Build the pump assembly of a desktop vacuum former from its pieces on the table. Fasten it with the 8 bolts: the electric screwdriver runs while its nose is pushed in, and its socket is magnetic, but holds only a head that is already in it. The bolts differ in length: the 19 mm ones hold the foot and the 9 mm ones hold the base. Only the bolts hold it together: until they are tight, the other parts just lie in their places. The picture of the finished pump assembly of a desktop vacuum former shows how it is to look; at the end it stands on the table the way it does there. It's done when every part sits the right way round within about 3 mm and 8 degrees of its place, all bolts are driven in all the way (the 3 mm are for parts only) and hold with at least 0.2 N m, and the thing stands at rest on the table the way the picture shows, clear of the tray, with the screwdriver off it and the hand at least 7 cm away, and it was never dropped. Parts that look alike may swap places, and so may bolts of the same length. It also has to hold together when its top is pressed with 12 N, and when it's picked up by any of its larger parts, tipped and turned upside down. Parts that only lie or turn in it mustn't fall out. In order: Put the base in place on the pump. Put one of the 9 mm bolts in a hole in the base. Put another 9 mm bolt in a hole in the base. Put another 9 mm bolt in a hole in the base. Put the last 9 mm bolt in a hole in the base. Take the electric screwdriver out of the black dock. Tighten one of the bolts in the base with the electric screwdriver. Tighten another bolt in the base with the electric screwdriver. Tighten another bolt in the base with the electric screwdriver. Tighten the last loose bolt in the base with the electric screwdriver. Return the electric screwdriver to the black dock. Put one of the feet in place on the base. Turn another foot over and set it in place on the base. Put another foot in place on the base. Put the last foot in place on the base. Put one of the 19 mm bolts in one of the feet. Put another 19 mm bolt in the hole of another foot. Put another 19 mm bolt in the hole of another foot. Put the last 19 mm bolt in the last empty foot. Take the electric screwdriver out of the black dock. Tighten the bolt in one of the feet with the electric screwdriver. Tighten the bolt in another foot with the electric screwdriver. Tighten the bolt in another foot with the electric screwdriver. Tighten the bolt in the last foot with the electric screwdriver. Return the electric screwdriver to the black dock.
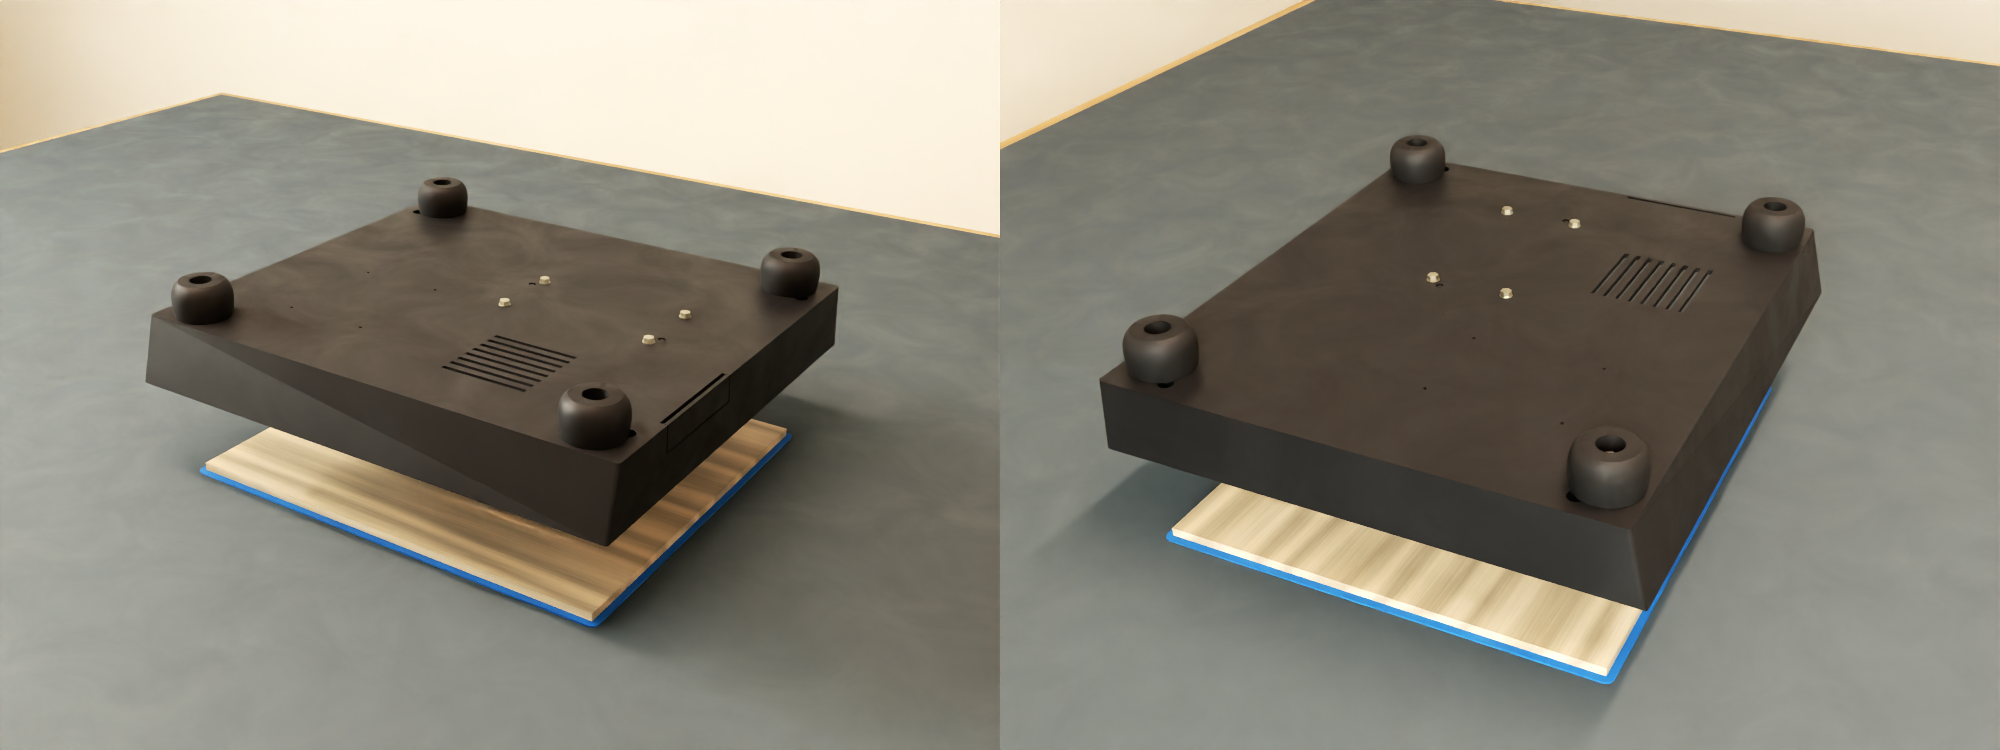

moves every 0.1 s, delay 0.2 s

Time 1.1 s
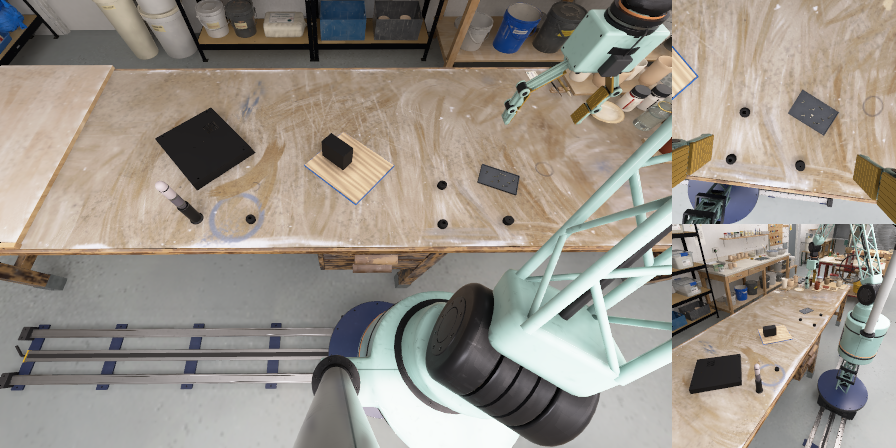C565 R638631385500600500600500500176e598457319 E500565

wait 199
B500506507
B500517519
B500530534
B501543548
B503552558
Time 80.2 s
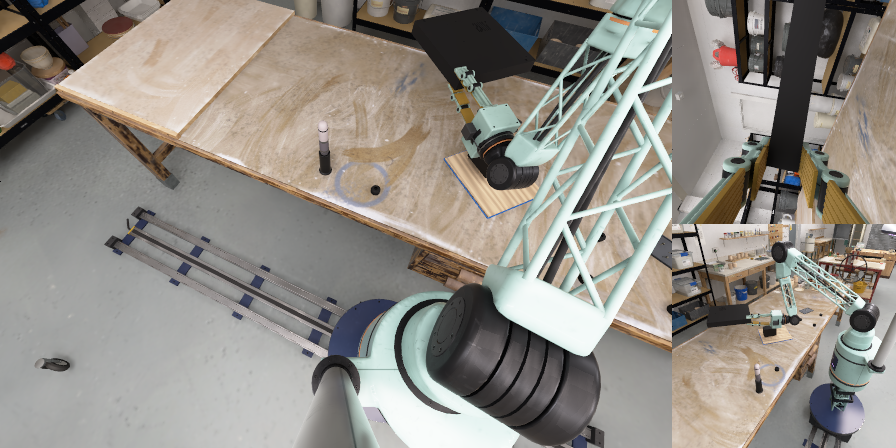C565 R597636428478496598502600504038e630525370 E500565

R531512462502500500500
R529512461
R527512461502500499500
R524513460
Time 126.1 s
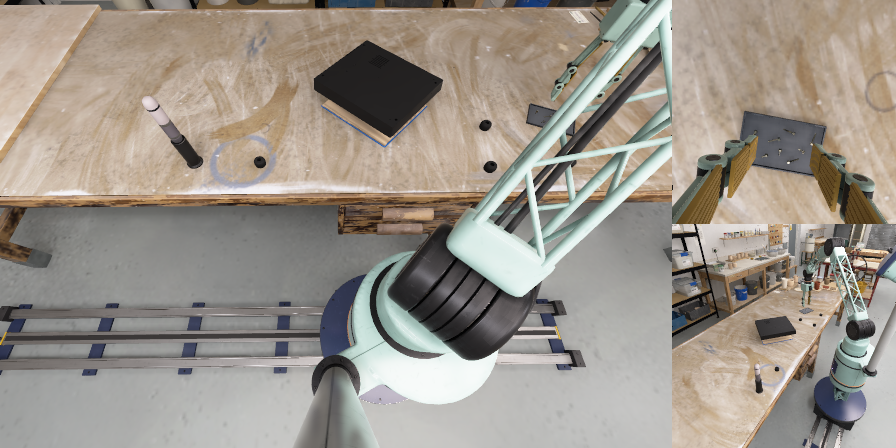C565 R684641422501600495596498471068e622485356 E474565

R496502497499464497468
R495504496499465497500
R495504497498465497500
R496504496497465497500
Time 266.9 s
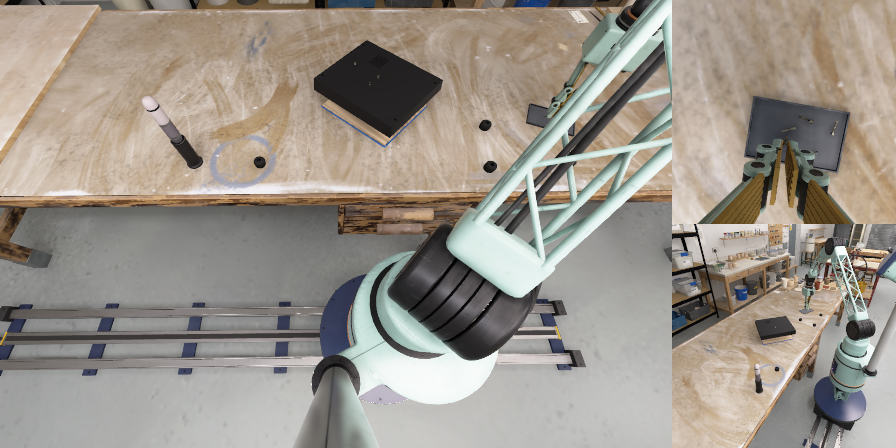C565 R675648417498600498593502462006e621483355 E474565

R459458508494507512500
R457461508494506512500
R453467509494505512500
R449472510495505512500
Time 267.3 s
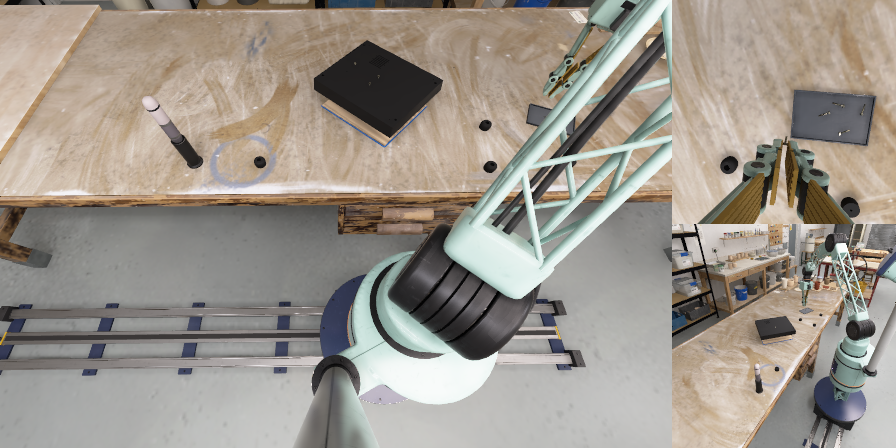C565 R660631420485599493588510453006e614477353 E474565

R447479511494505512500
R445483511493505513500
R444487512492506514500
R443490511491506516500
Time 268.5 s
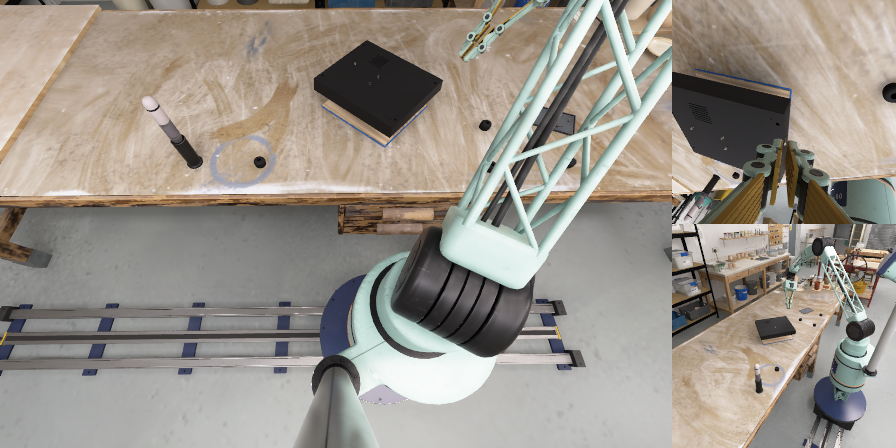C565 R591615434441575471566524429006e597483371 E474565

R441502511486504512500
R441503511486503512500
R442503510485502511500
R442504511486501510500
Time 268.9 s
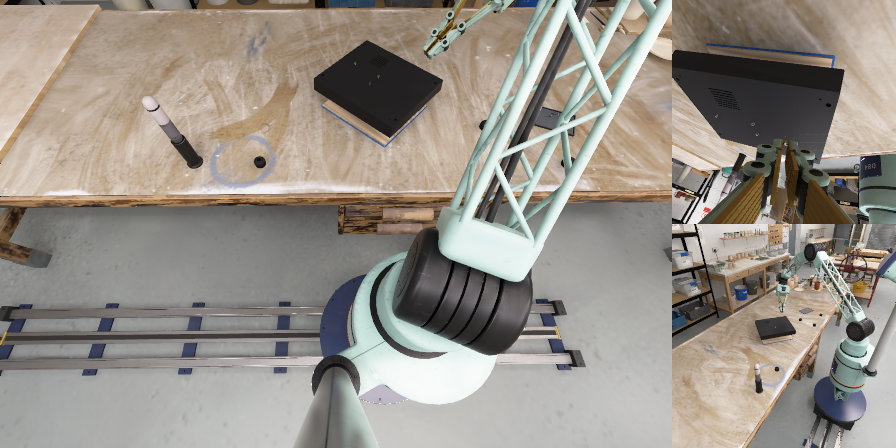C565 R567615439431560461560518422006e591492383 E474565

R443505512488500508500
R443506512489498506500
R443509511489498506500
R444511511488498507500
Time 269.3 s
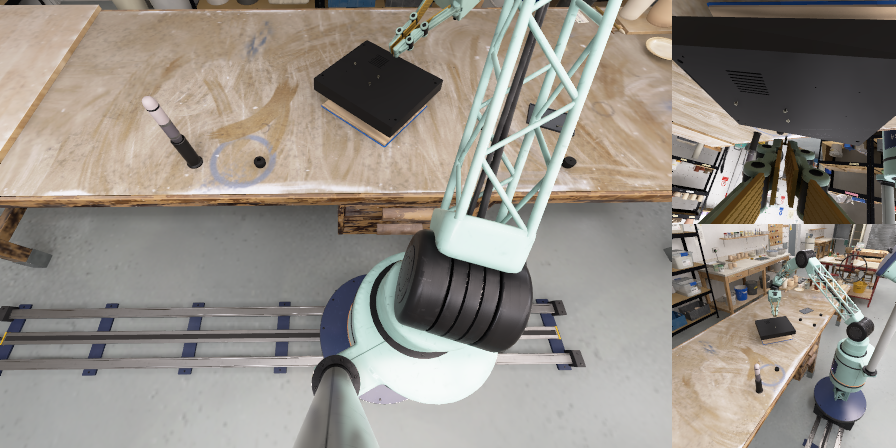C565 R543617443426545450559509420006e581503396 E474565

R448513510487498507500
R453516509487498506500
R465518506491499505500
R477519503495500504500
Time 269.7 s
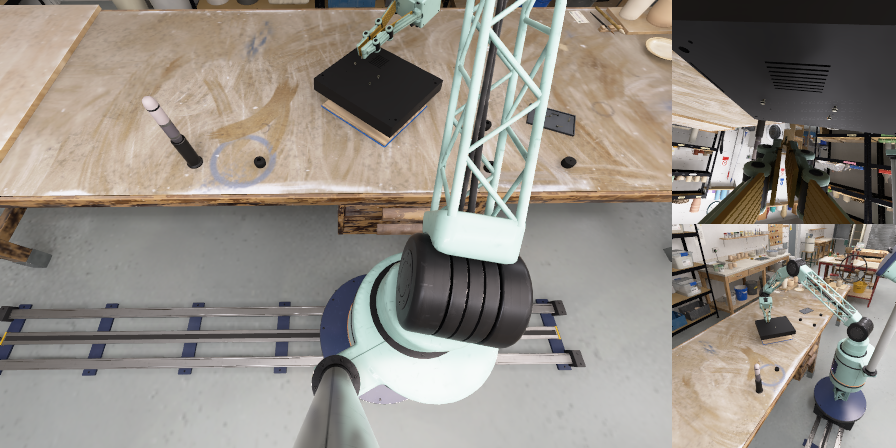C565 R521621448427531439564500423006e569518408 E474565

R489518501
R496516500
R500509499
hold
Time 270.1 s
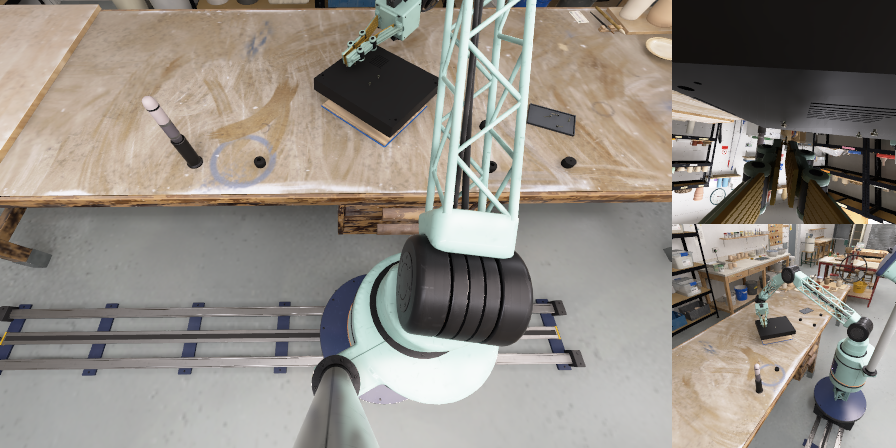C565 R513629449427524436565497424006e562530415 E474565

hold
hold
hold
hold
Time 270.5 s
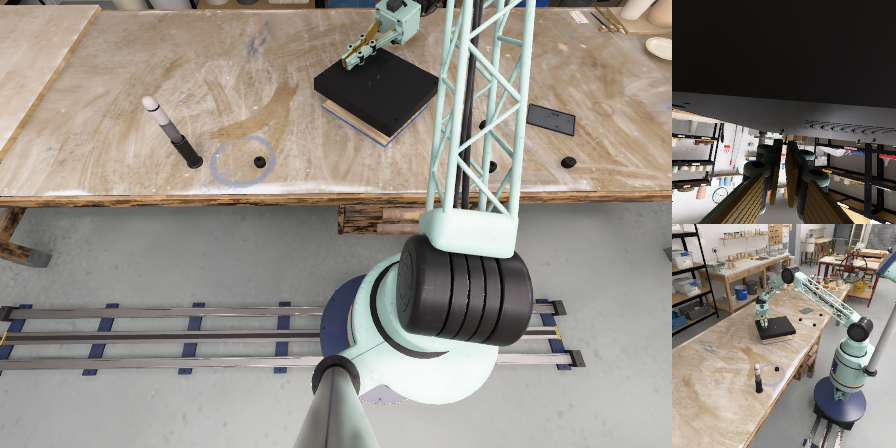C565 R513630449426524437564497423006e563531415 E474565

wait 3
R500501500
R500503500501499499500
R500505500502498498500
hold
hold
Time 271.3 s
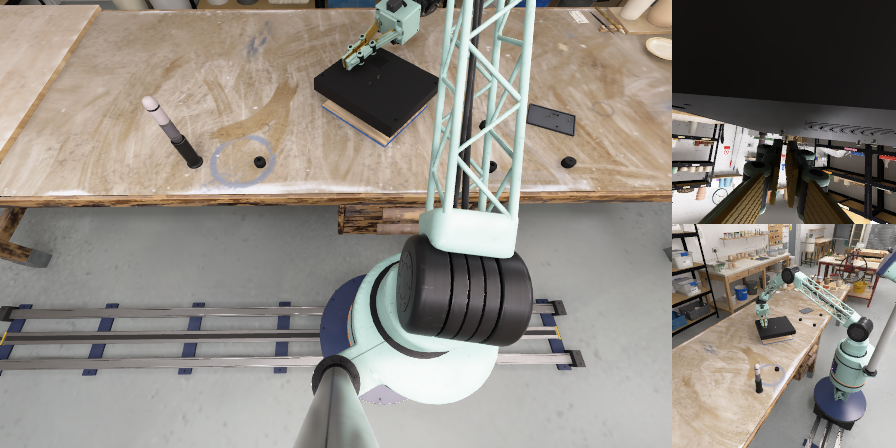C565 R513631449426524437564498424006e563531415 E474565

hold
hold
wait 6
R500501500
R500502500
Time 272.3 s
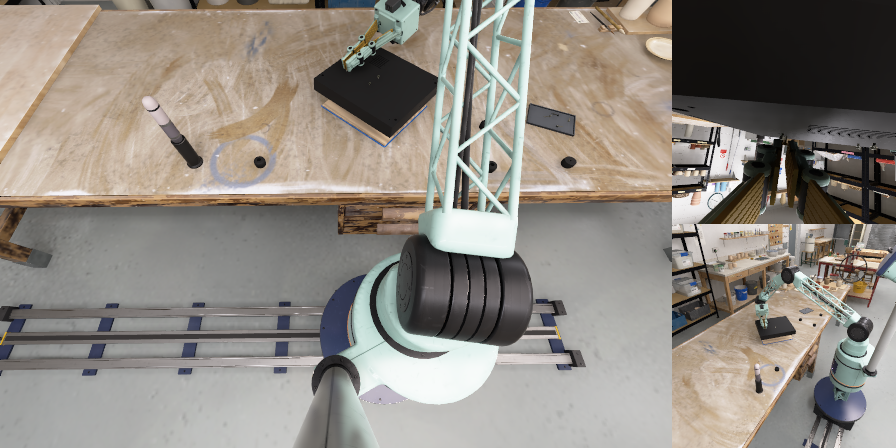C565 R513632449427526436565498424006e562531415 E474565

hold
hold
hold
R500500500
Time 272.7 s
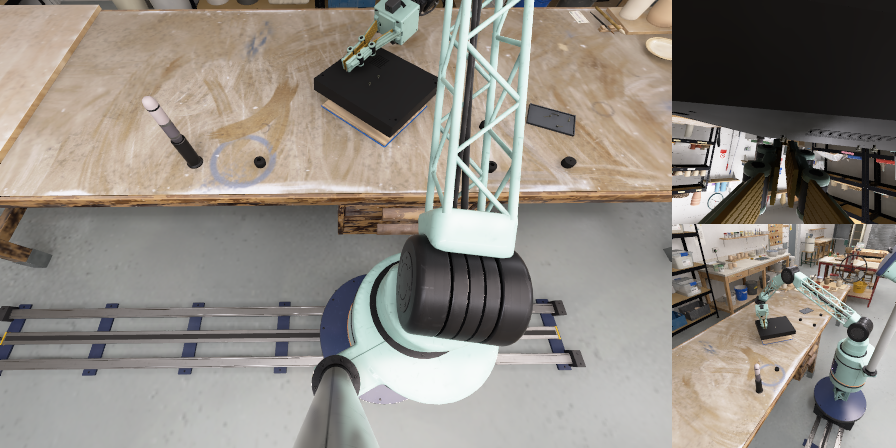C565 R513632449427526436565498424006e562531415 E474565

hold
hold
hold
hold
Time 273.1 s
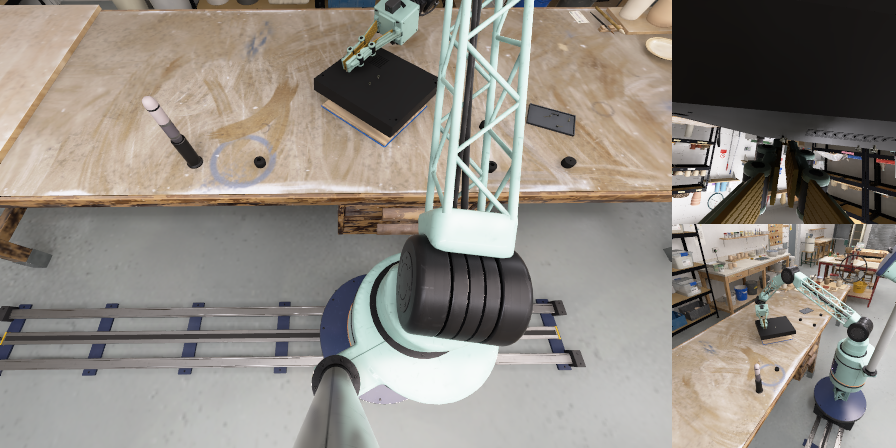C565 R513632449427526436565498424006e562531415 E474565

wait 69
R500501500500500500510
hold
hold
hold
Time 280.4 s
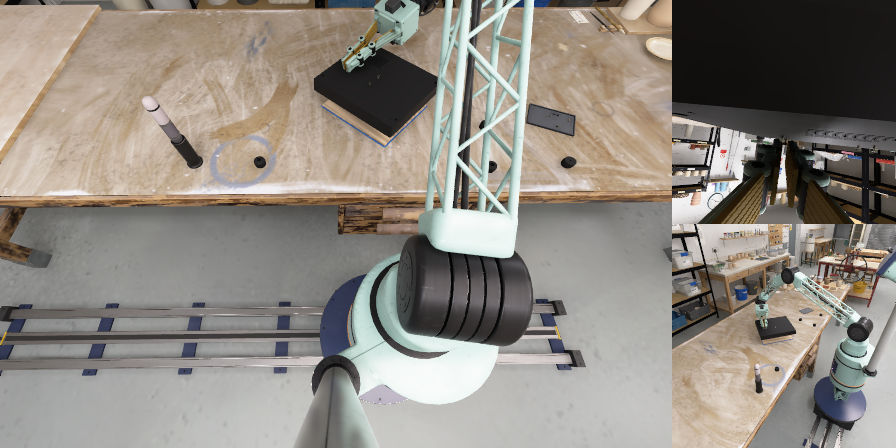C565 R513632449427526436565498424006e562531415 E474565

hold
hold
hold
R500495500
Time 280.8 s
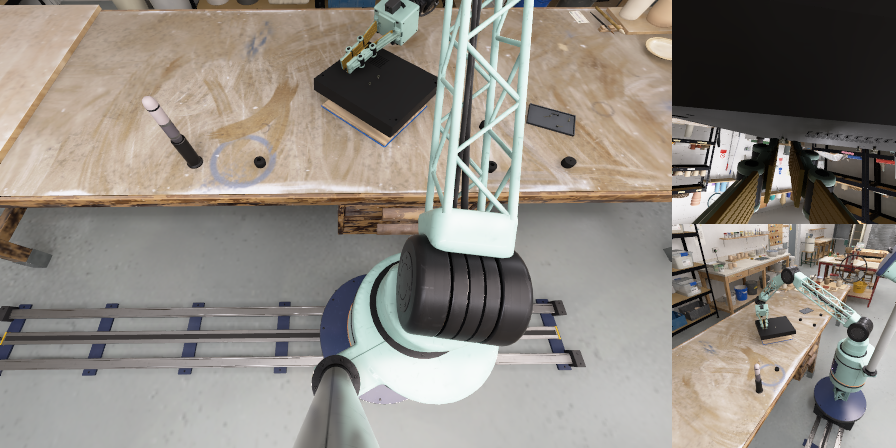C565 R513632449427526436565498424016e562531415 E474565

R500487500500500500540
R496475497502498499540
R489464493506496498540
R481455488510493496536
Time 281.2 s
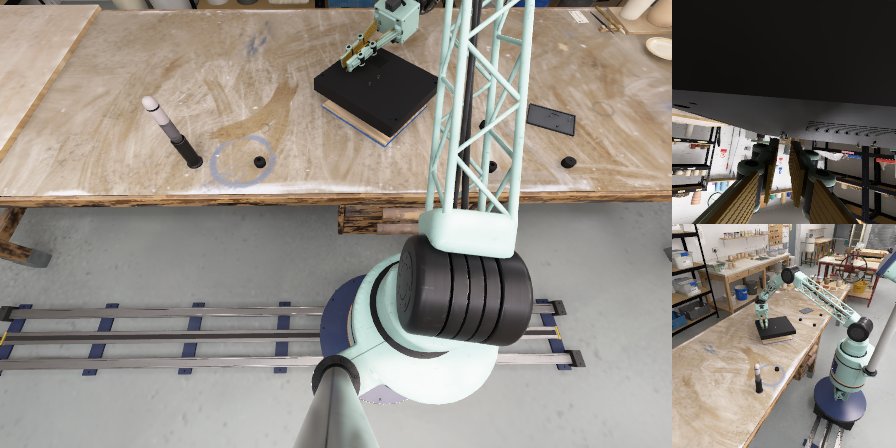C565 R513630449427526436565498424016e562530415 E474565

R476450484513489495500
R472450482515487495500
R470451482515486496500
R467456480515485496500
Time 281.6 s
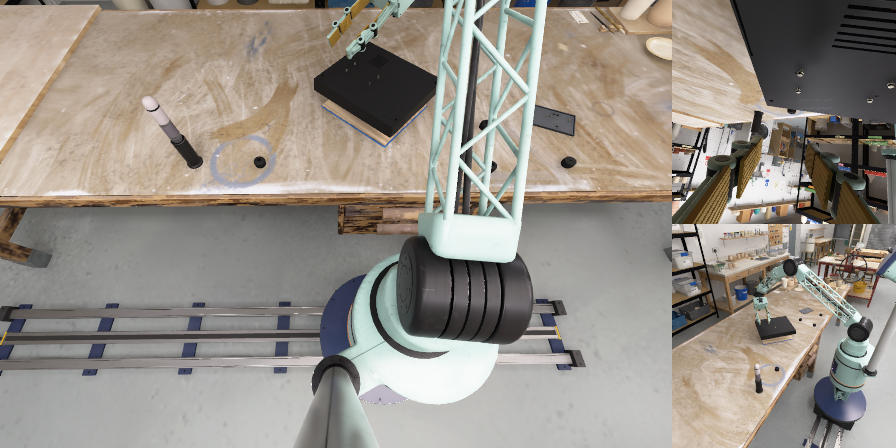C565 R506613444434537434572504430065e553511405 E474565

R462462477514485497500
R457469473513484497500
R455475472513484496500
R453481472515483496500
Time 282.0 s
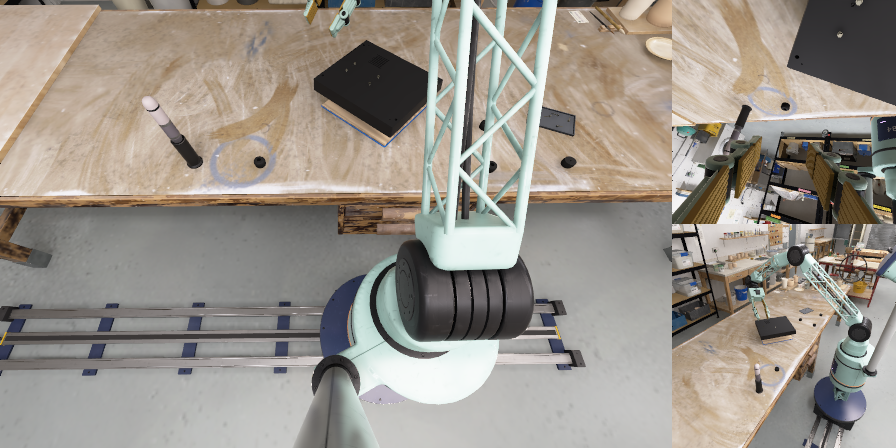C565 R492594436450556433585513448065e537489390 E474565

R454485471516482497500
R454490471516481497500
R453494470515482497500
R452496469515483497500
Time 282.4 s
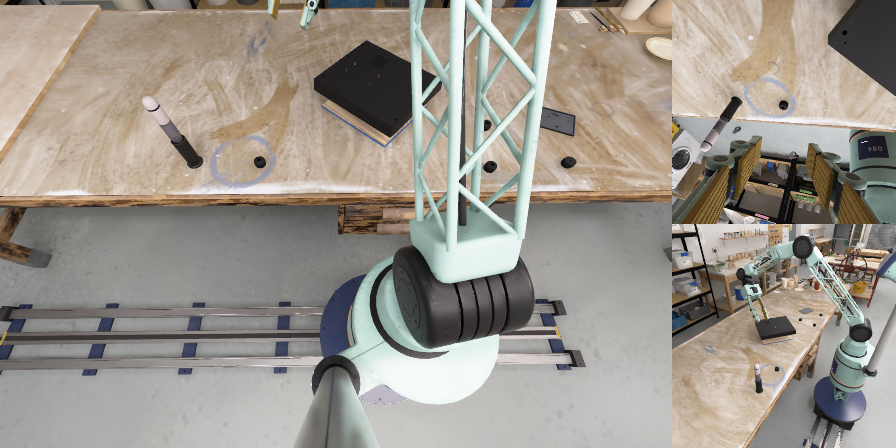C565 R472586424470572437595517474065e520474373 E474565

R452499470515483498500
R451499470515483499500
R450500470515483500500
R449500469516482501500
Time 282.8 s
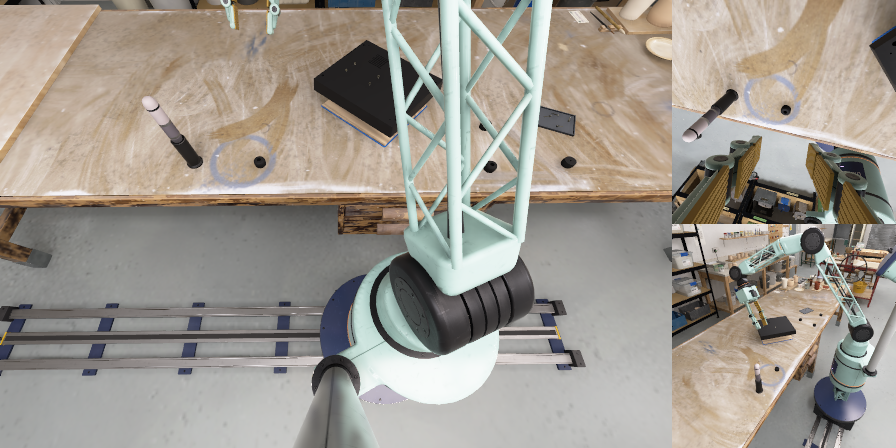C565 R452584411489585449599515504065e504464356 E474565

R449500469517480502500
R449501470516481503500
R449503470514484503500
R450507470512486503500
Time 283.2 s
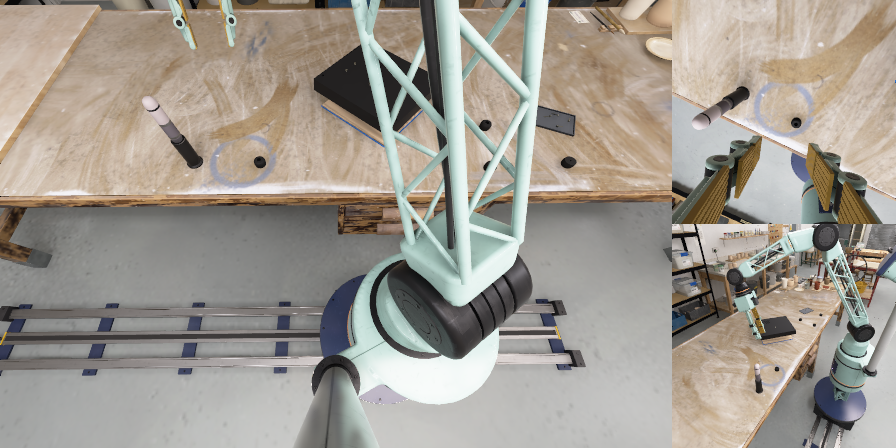C565 R431584399502595467594510534065e492458338 E474565

R451511469511487504500
R454513470511486505500
R457513472510486506500
R466511478509488506500
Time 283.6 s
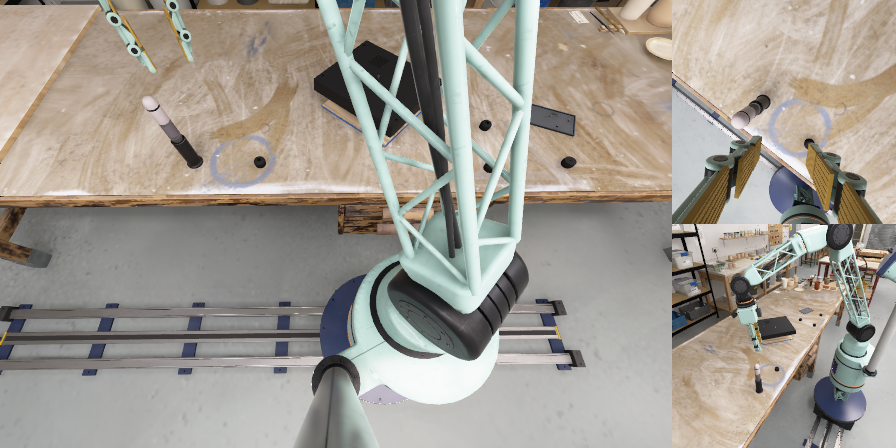C565 R410587386505599486583504556065e483455324 E474565

R477508486506491505500
R488504493503495503500
R495502498
hold
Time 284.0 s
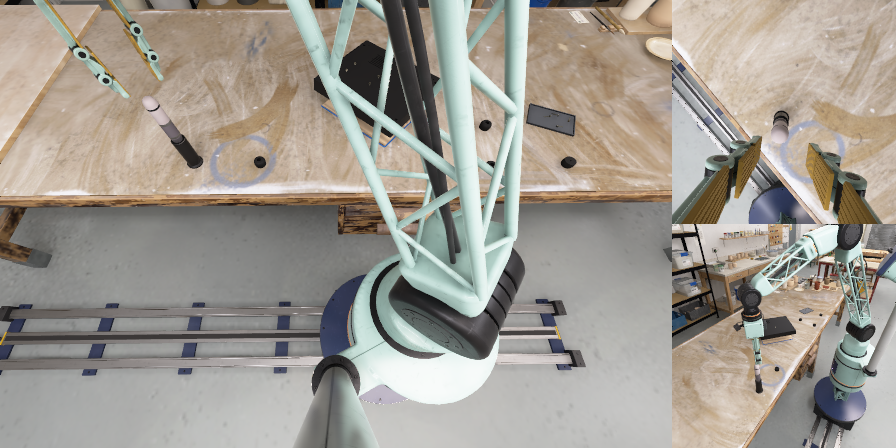C565 R395592376502600500571499570065e478453314 E474565

hold
hold
R501500500500500501500
hold
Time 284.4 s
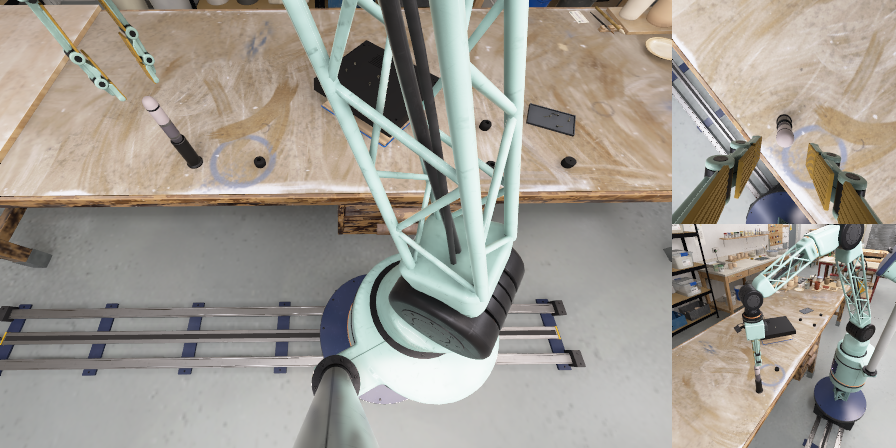C565 R394592376500600500570499571065e478453314 E474565

R500499500
hold
hold
hold
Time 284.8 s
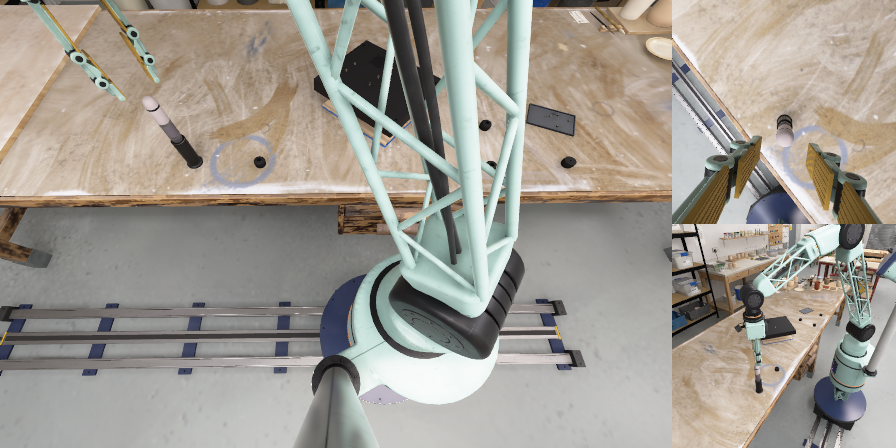C565 R394592376500600501570500571065e479453313 E474565

hold
hold
hold
hold
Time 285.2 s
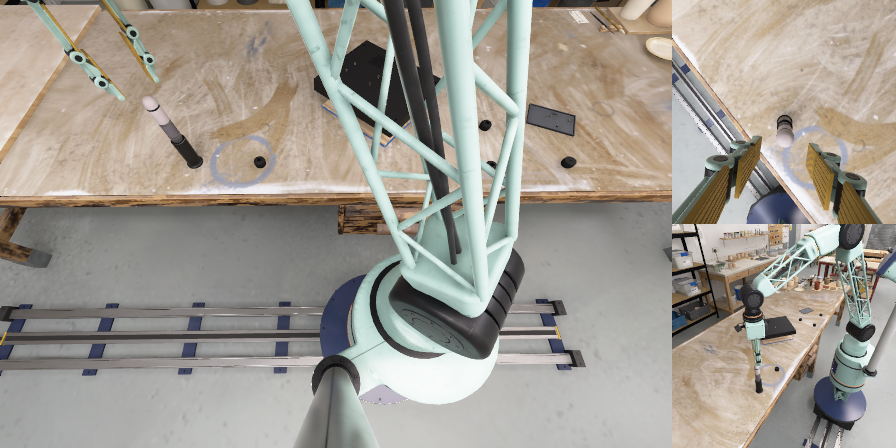C565 R394592376500600500570500571065e479453314 E474565

hold
hold
hold
hold
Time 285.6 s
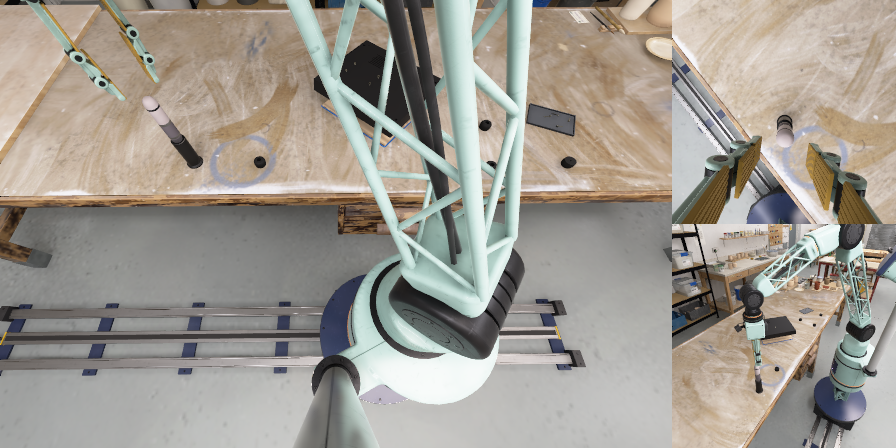C565 R394592376500600500570500571065e479453314 E474565

hold
R500503500
R500510501
R500518502
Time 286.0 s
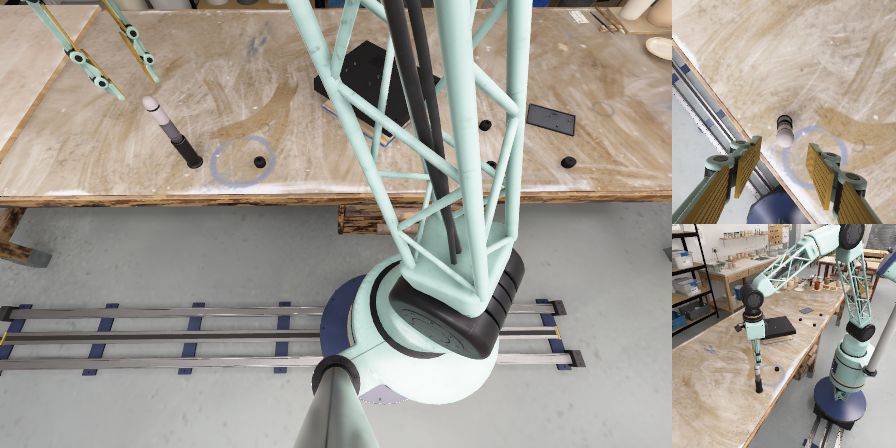C565 R394592376500600500570500571065e479453314 E474565

R499528502
R498535502
R498539503
R499535504
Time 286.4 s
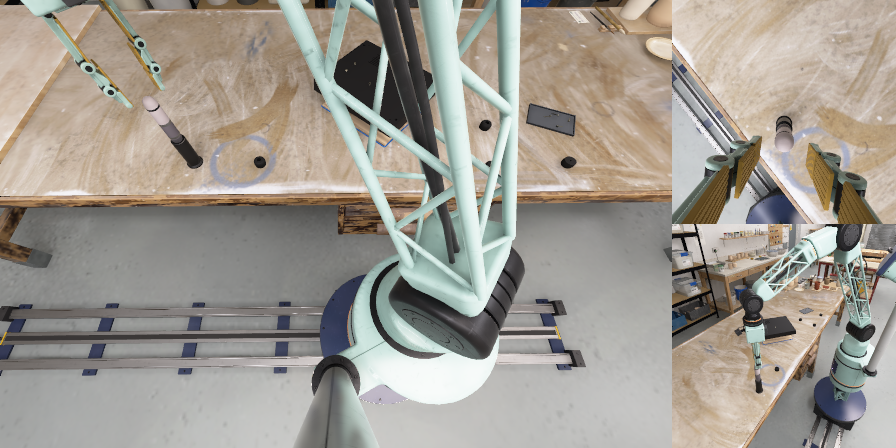C565 R393599376500600500570500571065e476455316 E474565

R499527502
R500519501
R500509500
hold
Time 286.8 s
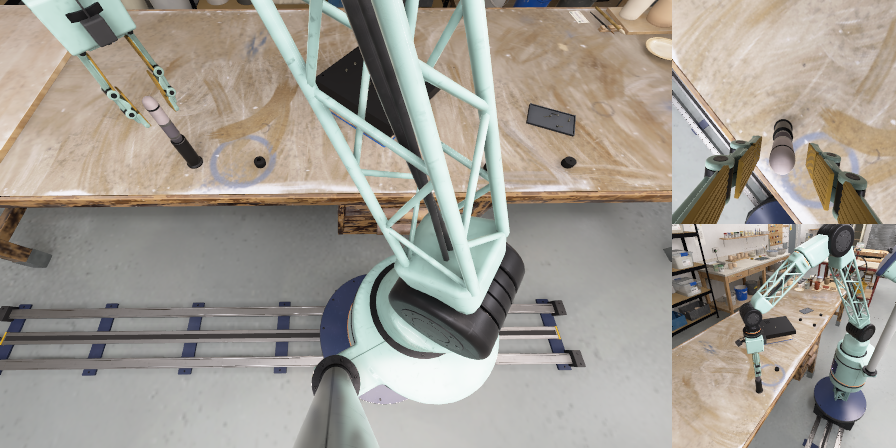C565 R393614377500600500570500571065e470460321 E474565

hold
hold
hold
hold
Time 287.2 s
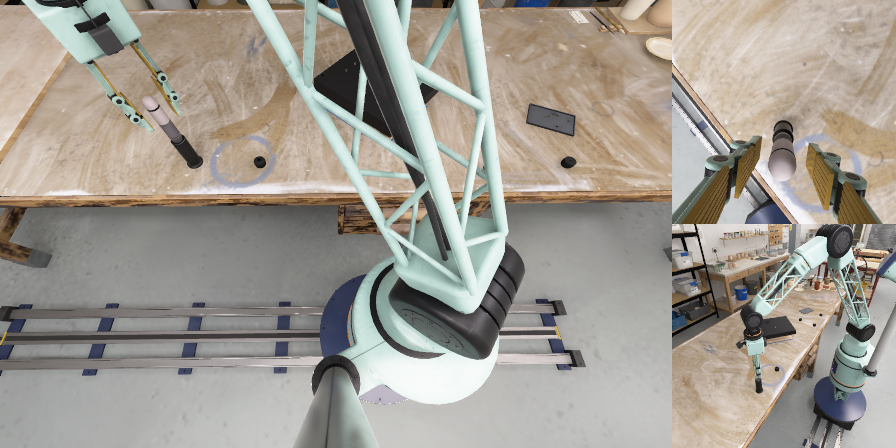C565 R393616377500600500570500571065e469460321 E474565

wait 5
R499500499
hold
hold
hold
hold
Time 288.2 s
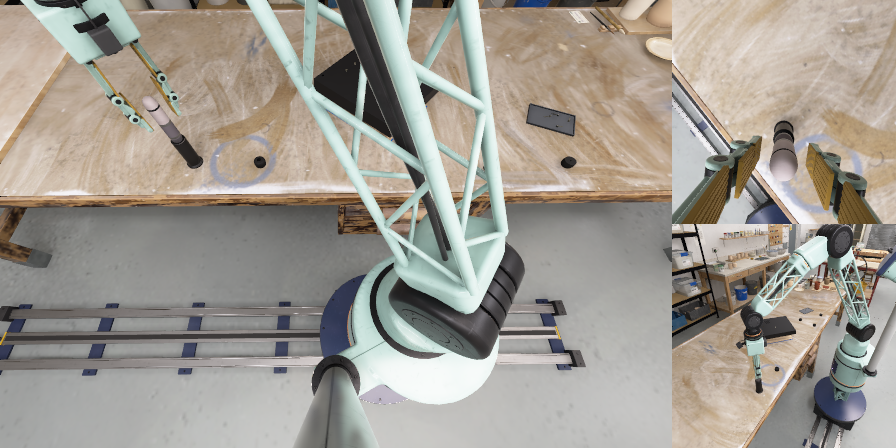C565 R393616377500600500570500571065e469460321 E474565

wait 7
R500500500500500500460
R500500500500500500460
R500500500500500500460
R500500500500500500460
R500500500500500500462
hold
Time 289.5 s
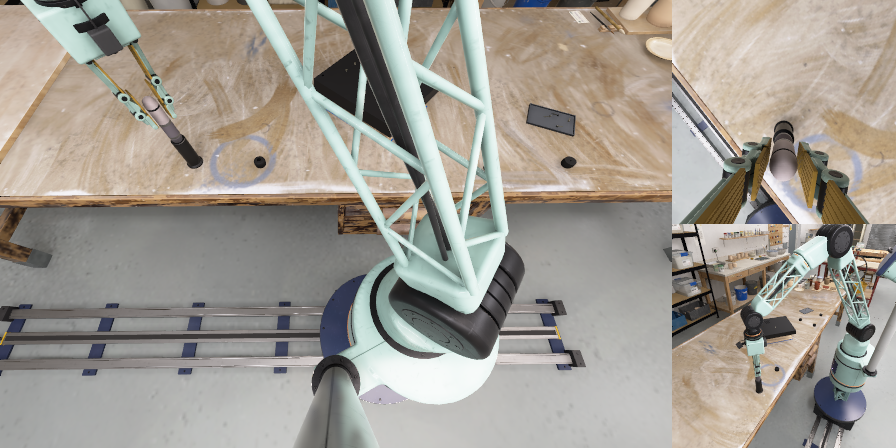C565 R393616377500600500570500571032e469460321 E474565

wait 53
R500496500
R500489500
R501475500
R501459500
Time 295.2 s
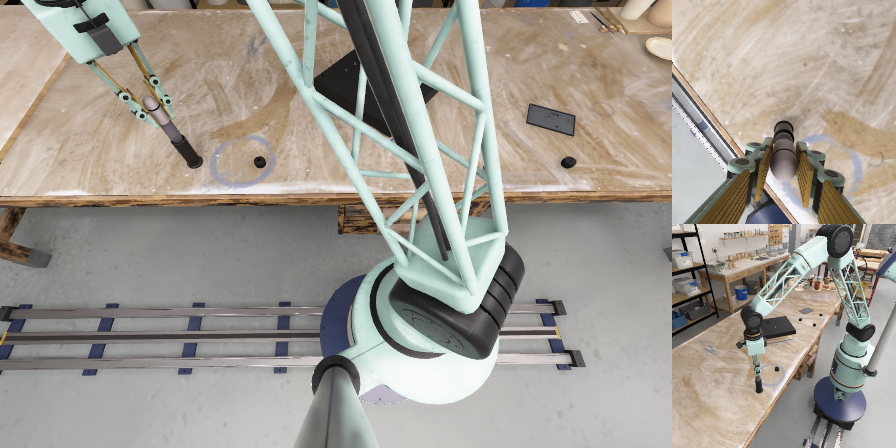C565 R393616377500600500570500571031e469460321 E474565

R500448500
R499443499
R504445502
R514449507
